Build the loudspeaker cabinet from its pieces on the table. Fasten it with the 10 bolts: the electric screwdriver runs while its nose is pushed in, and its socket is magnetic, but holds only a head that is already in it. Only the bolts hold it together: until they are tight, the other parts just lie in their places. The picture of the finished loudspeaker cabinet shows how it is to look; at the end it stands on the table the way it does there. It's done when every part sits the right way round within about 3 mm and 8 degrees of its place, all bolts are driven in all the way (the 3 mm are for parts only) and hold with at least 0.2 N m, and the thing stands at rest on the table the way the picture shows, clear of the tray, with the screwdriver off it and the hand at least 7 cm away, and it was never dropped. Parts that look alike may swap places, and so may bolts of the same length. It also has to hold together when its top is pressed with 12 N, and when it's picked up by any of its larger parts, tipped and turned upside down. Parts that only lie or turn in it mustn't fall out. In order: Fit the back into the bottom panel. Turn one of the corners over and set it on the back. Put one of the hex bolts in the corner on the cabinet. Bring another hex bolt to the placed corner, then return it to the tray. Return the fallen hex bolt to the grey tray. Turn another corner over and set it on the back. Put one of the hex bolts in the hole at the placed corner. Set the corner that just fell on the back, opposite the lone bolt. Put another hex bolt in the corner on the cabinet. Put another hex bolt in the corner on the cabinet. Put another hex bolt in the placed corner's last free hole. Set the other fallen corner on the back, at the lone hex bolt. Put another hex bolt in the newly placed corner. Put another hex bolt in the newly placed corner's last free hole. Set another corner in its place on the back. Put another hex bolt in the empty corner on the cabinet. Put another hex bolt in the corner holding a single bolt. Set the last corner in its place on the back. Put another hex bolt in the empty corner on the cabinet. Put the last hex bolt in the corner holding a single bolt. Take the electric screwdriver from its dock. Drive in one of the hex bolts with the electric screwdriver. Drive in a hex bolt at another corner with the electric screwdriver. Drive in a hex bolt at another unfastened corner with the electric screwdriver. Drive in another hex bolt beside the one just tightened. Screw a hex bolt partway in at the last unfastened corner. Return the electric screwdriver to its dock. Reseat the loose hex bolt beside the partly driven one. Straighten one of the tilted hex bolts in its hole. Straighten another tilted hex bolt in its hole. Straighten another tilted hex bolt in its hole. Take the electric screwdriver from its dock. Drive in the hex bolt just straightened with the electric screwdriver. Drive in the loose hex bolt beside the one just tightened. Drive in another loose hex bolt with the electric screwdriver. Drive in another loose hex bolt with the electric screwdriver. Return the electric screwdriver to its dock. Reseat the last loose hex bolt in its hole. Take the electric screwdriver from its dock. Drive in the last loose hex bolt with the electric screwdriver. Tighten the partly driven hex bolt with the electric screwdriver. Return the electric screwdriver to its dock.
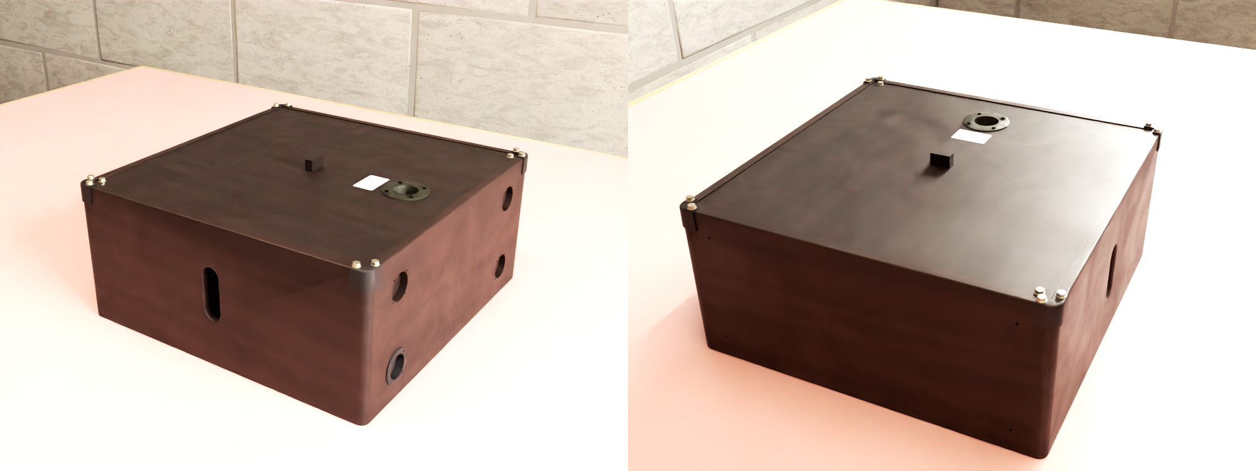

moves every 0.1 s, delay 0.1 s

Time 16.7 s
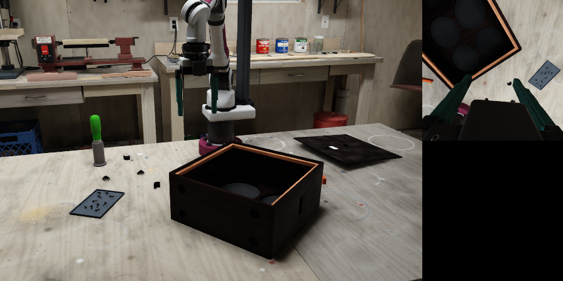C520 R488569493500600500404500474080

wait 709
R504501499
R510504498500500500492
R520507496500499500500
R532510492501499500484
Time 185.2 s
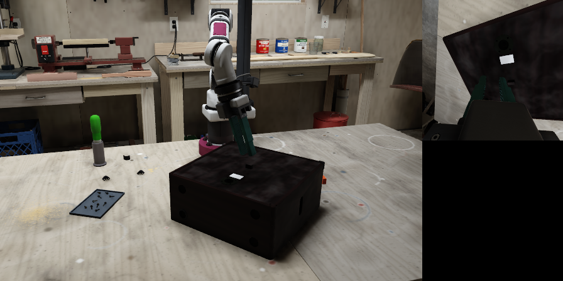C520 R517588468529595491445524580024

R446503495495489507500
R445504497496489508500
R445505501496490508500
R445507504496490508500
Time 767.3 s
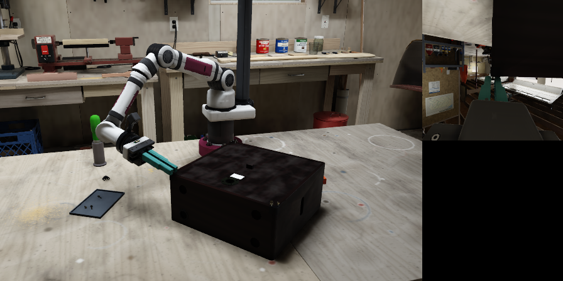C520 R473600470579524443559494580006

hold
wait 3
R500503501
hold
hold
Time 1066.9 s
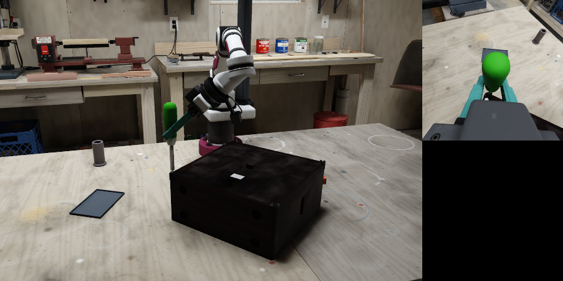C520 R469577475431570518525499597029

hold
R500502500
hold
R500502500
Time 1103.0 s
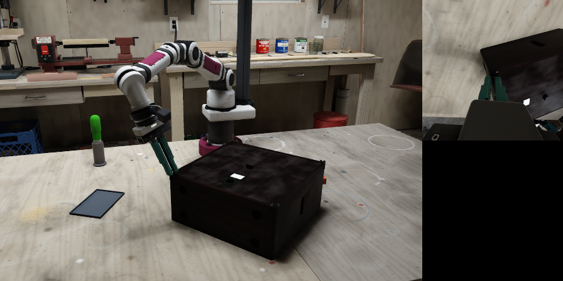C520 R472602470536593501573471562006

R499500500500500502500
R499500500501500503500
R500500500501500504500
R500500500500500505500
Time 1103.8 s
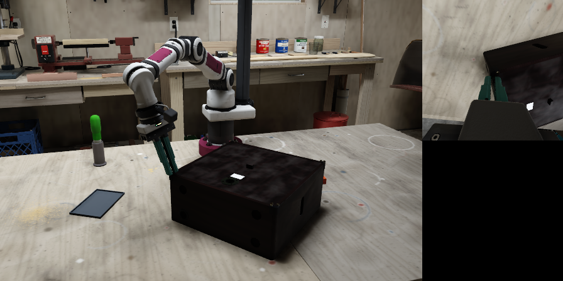C520 R472602470527596502576478561006

R501500500500500507500
R500500500500500506500
R501500500501500506500
R501500500501500507500
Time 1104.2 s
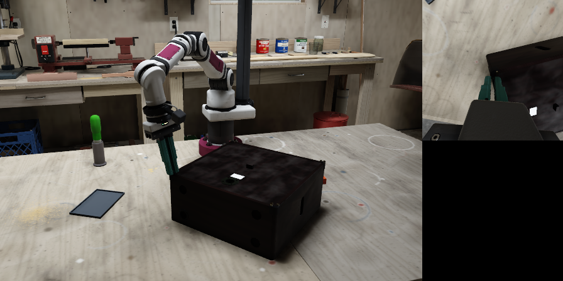C520 R472602470517599503578485561006

R501500499501500507500
R501499499501500506500
R500500500500500505500
R500501500500500505500
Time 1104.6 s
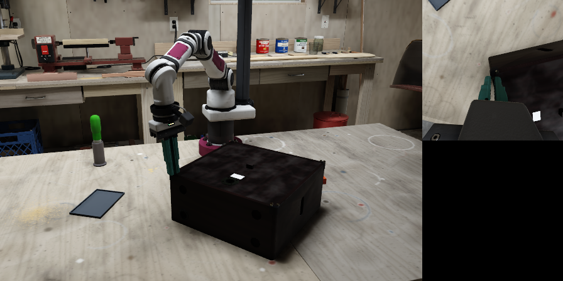C520 R473602470507600504579492561006

R501500500501500504500
R501499500501500503500
R500500500500500503500
R500501500500500503500
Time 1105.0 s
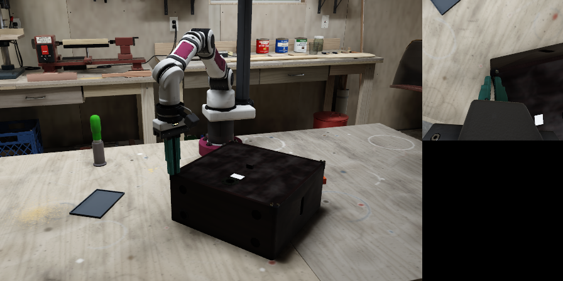C520 R473602470501600505579496561006

R500500500500500503500
hold
R500500500500500501500
hold
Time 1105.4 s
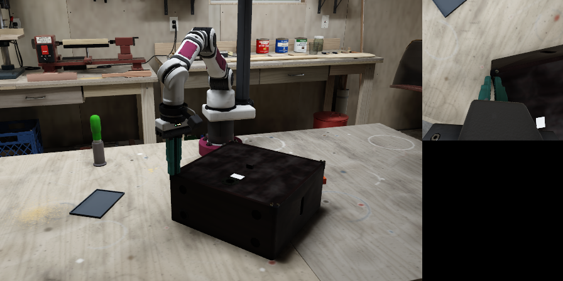C520 R473602470497600505579500561006

hold
R500501500
hold
R501502500
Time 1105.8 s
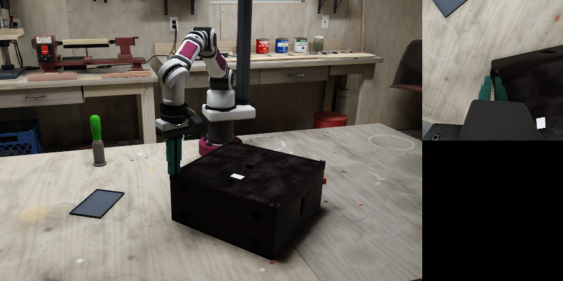C520 R473602470496600505579500561006

R500502500
hold
hold
hold
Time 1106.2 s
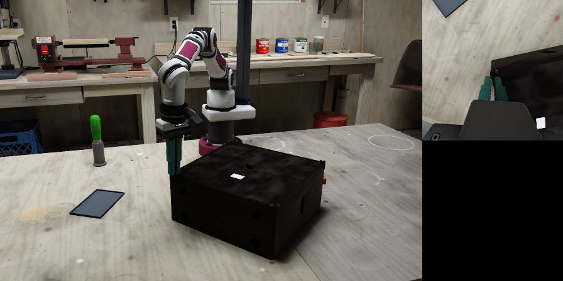C520 R473602470496600505579500561006

hold
hold
hold
R500502500500500500515
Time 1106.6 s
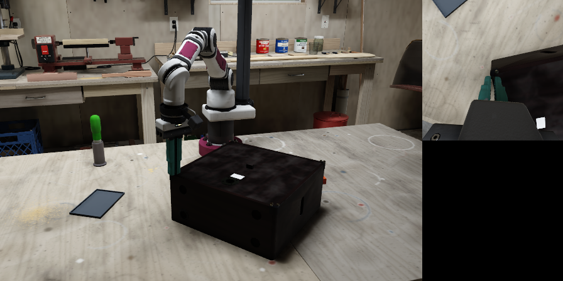C520 R473602470496600505579500561006

R500502500500500500504
hold
hold
hold
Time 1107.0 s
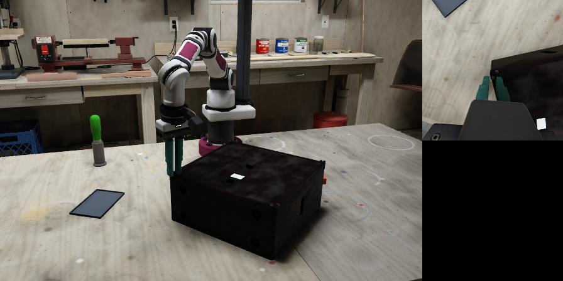C520 R473602470496600505579500561010

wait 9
R500499500
R500496500
R500494500
R499494500
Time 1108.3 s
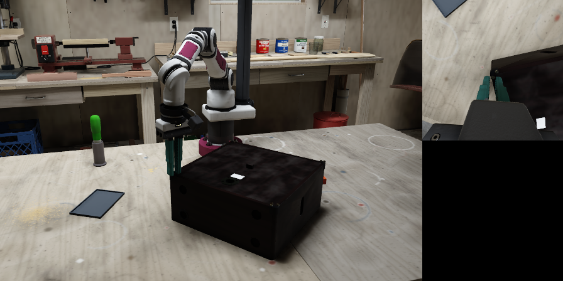C520 R473602470496600505579500561010

R499495500
R499497500
hold
hold
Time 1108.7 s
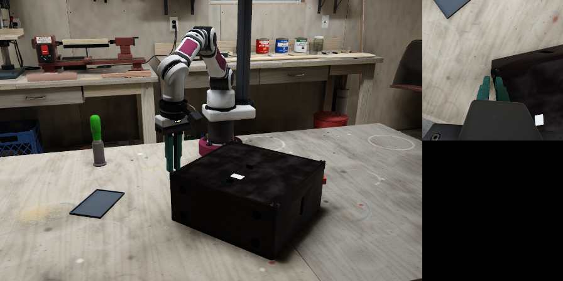C520 R473599470496600505579500561010

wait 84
R500499500
R500496500
R500493499500499500500
R501489499500498500500
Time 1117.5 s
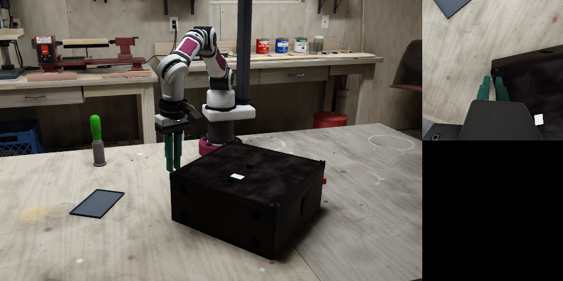C520 R473599470496600505579500561010

R503487497499495499500
R507488493497488498500
R512490488495481497500
R517494484493473496500
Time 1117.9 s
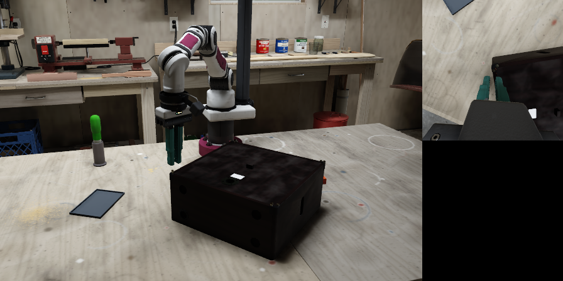C520 R474594468497600502573500568010

R519498481491468496500
R520500481490466496500
R521500481489465496500
R522500480488465497500
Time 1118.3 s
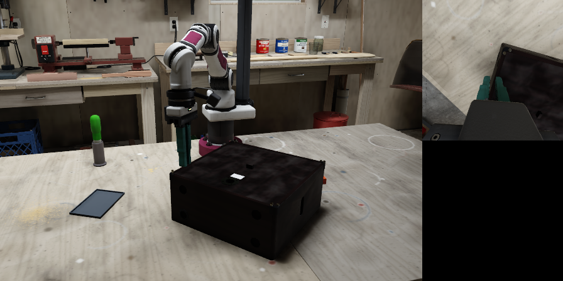C520 R482592461505599491536507593010

R523501479487465498500
R523502480487465499500
R524503481486466500500
R526502481485466501500
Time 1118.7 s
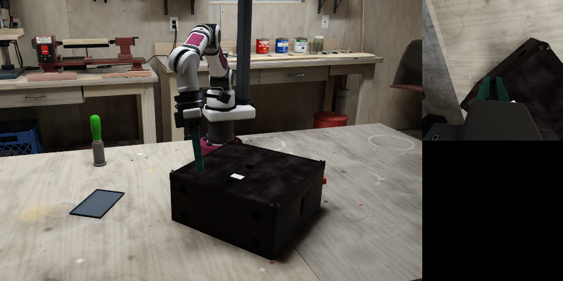C520 R492593452516596479485524596010

R526502481484467501500
R526503481483467502500
R526504481483467503500
R525505481482468503500
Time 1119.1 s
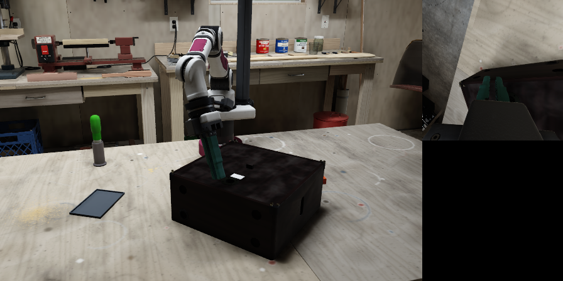C520 R503594444527591468442542570010

R525505481481469503500
R526504482480469504500
R526503484479469504500
R527504484478470505500
